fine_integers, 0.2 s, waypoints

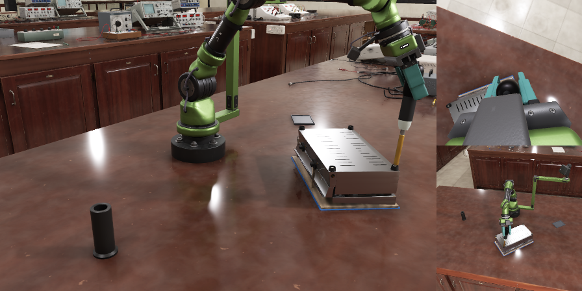R 585 55 272, 45 13 -88, 50 -86 12, 39. Camera 789 -906 479, -58 74 -35, 79 62 0
58468,5484,27244,-29257,-8392,-7558,3913

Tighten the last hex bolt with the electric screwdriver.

58495,5515,27053,-29208,-8371,-7583,2919
